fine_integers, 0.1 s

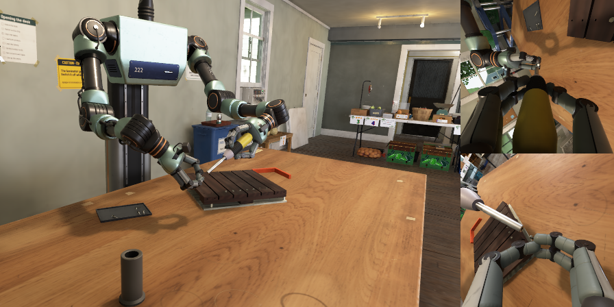R 615 -136 878, 33 69 -64, 51 -70 -50, 0, tips 0 -4 129, 12 3 130, -12 2 130. L 624 -14 963, 0 -87 -49, 38 45 -81, 23, tips 0 21 145, 12 -19 146, -12 -20 146. Base. Camera 1333 -724 1168, -70 68 -21, 69 72 5
61530,-13630,87785,-23106,-4975,-6703,0,0,-417,12872,1151,343,13011,-1151,231,12972,62395,-1438,96271,4902,25058,-14699,2343,0,2080,14481,1151,-1941,14605,-1152,-2005,14605,0,0,0

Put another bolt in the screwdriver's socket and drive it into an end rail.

61763,-13417,88615,-23895,-5040,-5718,0,0,145,12482,1152,-103,12789,-1152,-90,12763,62387,-1394,96358,4905,25055,-14698,867,0,-38,13598,1152,-376,14044,-1151,-438,14080,-4,12,0
